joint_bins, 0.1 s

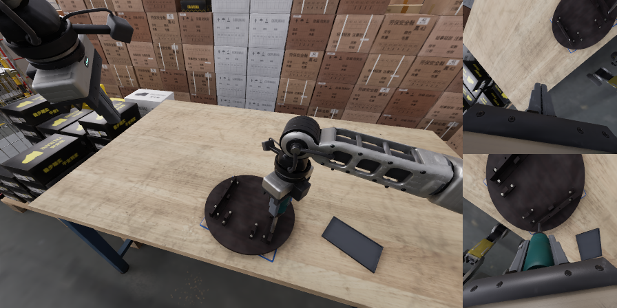R joints 75 24 -83 102 -104 94 27, 409 -53 180, 1 0 -100, 75 -66 0, 36. L joints 119 71 -87 124 -85 100 -12, 385 297 408, 37 8 -93, -83 -42 -37, 0. Torso joints 450. Base. Head 11 40. Camera 123 16 573, 75 15 -64, 19 -98 0

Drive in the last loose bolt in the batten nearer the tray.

128 128 128 128 128 128 128 61 128 128 128 128 128 128 128 12 128 128 128 128 128 128
